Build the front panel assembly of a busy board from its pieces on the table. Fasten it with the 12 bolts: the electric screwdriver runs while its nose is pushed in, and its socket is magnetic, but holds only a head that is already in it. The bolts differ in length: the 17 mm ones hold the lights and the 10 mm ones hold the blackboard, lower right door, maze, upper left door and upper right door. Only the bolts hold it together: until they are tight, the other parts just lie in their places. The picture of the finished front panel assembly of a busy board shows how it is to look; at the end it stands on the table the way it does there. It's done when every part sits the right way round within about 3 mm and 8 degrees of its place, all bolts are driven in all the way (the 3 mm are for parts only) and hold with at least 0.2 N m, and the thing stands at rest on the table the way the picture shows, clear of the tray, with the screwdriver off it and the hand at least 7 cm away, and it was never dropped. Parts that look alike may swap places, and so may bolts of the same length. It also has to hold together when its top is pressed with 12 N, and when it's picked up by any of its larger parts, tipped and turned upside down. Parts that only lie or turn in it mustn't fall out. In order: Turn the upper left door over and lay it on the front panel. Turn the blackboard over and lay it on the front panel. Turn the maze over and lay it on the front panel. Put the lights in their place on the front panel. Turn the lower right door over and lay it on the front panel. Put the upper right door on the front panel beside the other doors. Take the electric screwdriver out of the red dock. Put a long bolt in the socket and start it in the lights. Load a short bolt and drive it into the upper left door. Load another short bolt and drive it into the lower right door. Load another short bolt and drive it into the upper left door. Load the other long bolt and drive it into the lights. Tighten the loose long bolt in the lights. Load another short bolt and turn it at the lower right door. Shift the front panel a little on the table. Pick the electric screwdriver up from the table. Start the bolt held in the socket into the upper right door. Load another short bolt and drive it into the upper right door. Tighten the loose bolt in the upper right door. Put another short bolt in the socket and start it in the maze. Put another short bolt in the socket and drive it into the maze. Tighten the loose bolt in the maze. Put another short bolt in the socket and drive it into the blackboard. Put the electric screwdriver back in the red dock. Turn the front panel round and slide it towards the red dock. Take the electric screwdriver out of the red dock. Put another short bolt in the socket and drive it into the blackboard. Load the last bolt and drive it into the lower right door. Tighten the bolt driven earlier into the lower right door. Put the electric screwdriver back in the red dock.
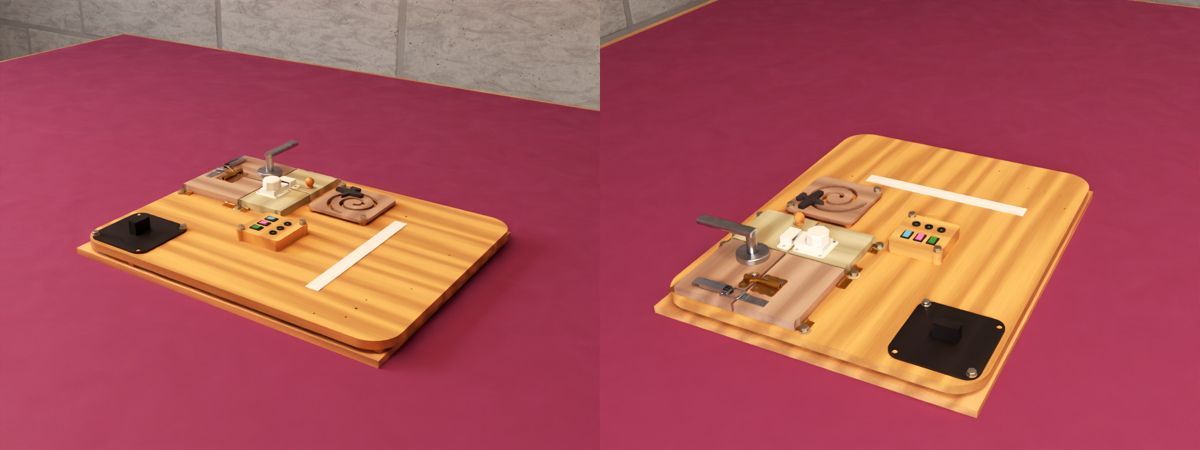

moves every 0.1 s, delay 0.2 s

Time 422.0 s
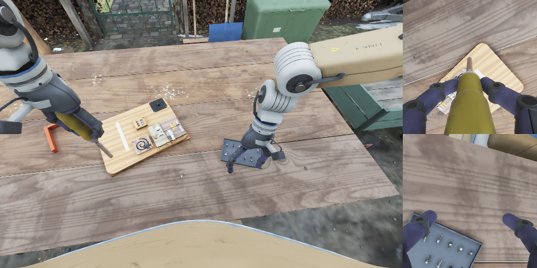C557 R533623299491595469406481470084t500449646i500550647e584529303 L433580303498600500402498520022t500519646i500481646e388494278 E500557

R511501498502483491500t500495500i500506500
R507500498501489494500
R504499498501495497500
hold
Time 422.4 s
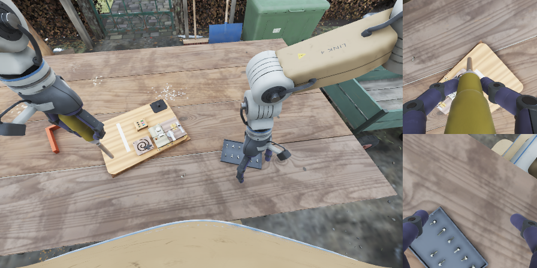C557 R540625299517595475421498439104t500439646i500560647e571526304 L433582303498600500402498520022t500519646i500481646e389495279 E500557

hold
hold
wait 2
B500506506
B500520519
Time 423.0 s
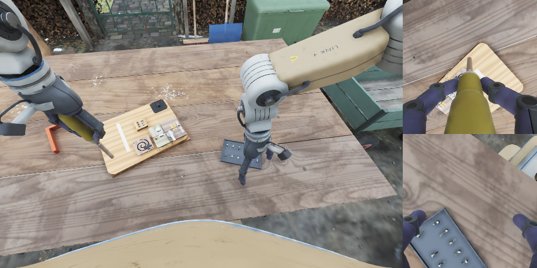C557 R541625298521595477423501436109t500437646i500563647e569525304 L433581303498600500402498520022t500519646i500481646e388495279 E500557

B500534533
B499545544
L497499499500500499500 B498554553
B498556555
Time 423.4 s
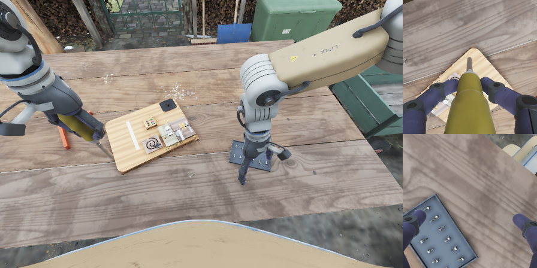C557 R540626298520595477423500436109t500437646i500563647e567525304 L432581303497600500402497520022t500519646i500481646e386495279 E500557

L501497498 B499552551
B499544543
B499530529
B500515514
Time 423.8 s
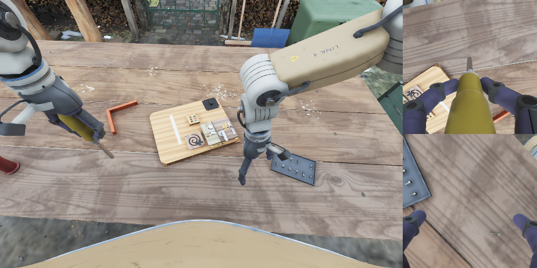C557 R541625298521595477423501436109t500437646i500563647e570525304 L433582303498600500402498520022t500519646i500481646e389495279 E500557

R504500499
hold
hold
hold
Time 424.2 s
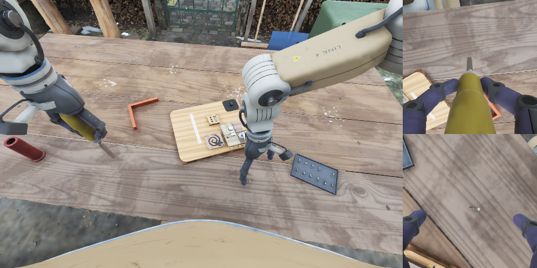C557 R542625298520595477423501436109t500437646i500563647e571525304 L434581303498600500402498520022t500519646i500481646e390494280 E500557

hold
hold
hold
hold
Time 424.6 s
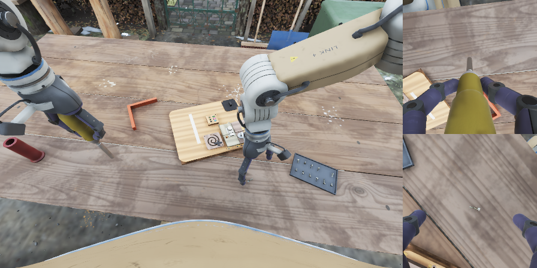C557 R541625298521595477423501436109t500437646i500563647e569525304 L433581303498600500402498520022t500519646i500481646e388495279 E500557

hold
hold
hold
hold
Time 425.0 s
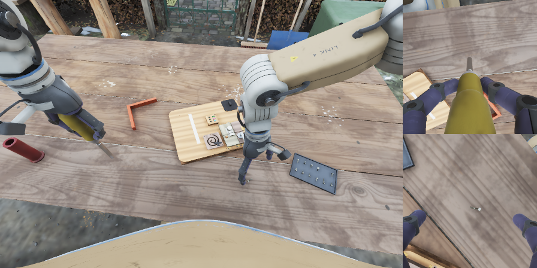C557 R541625298520595477423501436109t500437646i500563647e569525304 L433581303498600500402498520022t500519646i500481646e388495279 E500557

hold
hold
hold
hold
hold
hold
hold
hold
hold
Li500543473
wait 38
R501498499501501500500t500501500i500499500 L501497499
R501497499502504500500 L501495499
R500496498503509499500t500507500i500496500 L503493499
R500498497506517499500t500505500i500496500 L507492501
R501502497509524499500t500511500i500489500 L514493504
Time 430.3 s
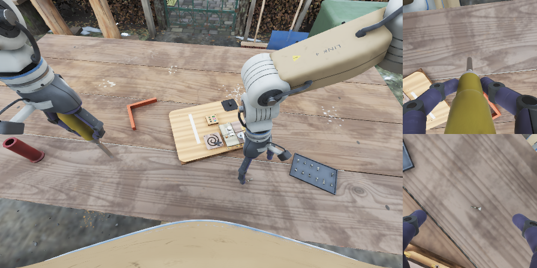C557 R541625298520595478421502439108t500438646i500562647e569525304 L433581303498600500402498520022t500519646i500481646e388495279 E500557

R501505497511531499500i500488500 L524496509
R501508496511535499500t500507500i500489500 L531499512
R500509496511535500500t500505500i500488496 L533502514
R500509496511535501500t500505500i500488491e513509499 L529504512
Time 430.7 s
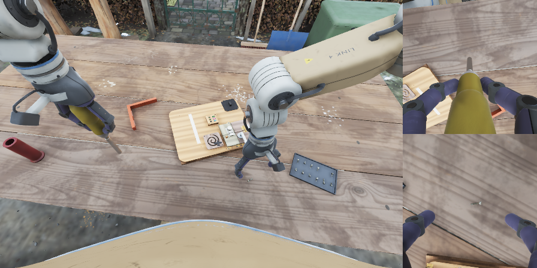C557 R541627298515598484404510476085t500449646i500551647e574527304 L441579306498600500402498520022t500519646i500481646e394493282 E500557

R500509496510537502500t500506498i500487485 L522503508e523501511
R500508496509537503500t500507495i500489488 L513500504
R499508496508537504500t500508491i500489492 L506498501
R499511495507536505500t500510489i500489497
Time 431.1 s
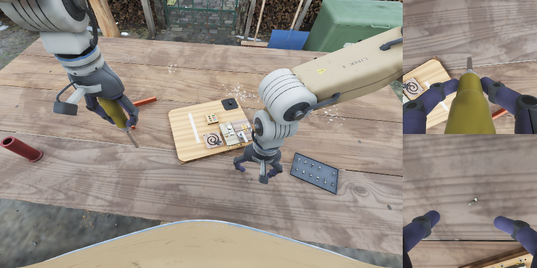C557 R540629297508599493403510523065t500454646i500536638e579530304 L451580311498600499402498520022t500519646i500481646e405492287 E500557

R499510497506533505500t500511489i500489499
R500512497505529505500t500508493i500488500
R500513497504520504500t500506496i500495500
R500513498502512502500t500505499i500495500
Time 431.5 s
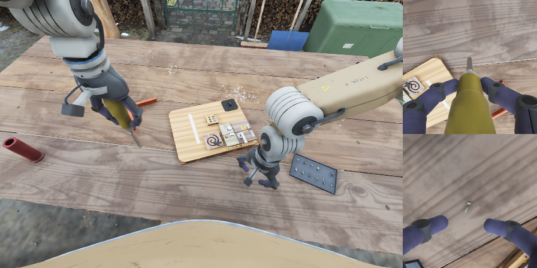C557 R540636296500600502432498574036t500469632i500522631e584538303 L452581311498600500402498520022t500519646i500481646e407493289 E500557

R501510499501505501500t500505500i500497500
R501506499t500506500i500497500
R500502499t500507500
hold
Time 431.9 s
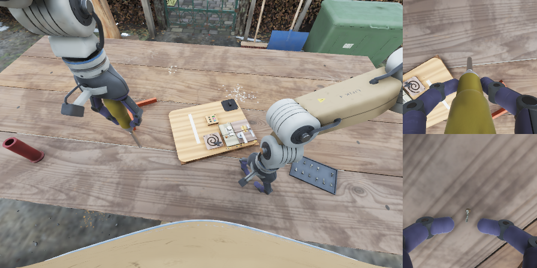C557 R540641295497600505445494583024t500475630i500516631e586544302 L452581311498600500402498520022t500519646i500481646e407493289 E500557

Rt500504500
Rt500504500
Rt500504500
Rt500501499i500496498
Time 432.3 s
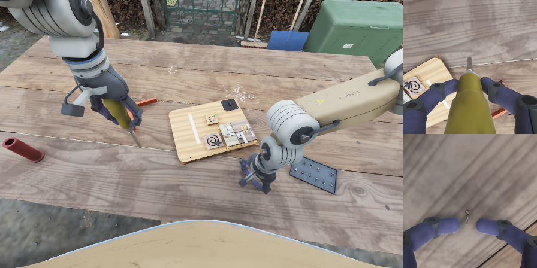C557 R540642296497600505445494583016t500482630i500514631e586545302 L452581311498600500402498520022t500519646i500481646e407493289 E500557

Rt500503497i500491496
Rt500501500i500500501
Ri500503502
Ri500505502
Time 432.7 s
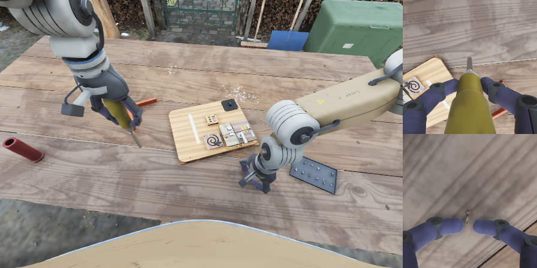C557 R540642295497600505444494583008t500485628i500509628e586545302 L452581311498600500402498520022t500519646i500481646e407493289 E500557

hold
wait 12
R500501499
R501503499500501500500
R501504499
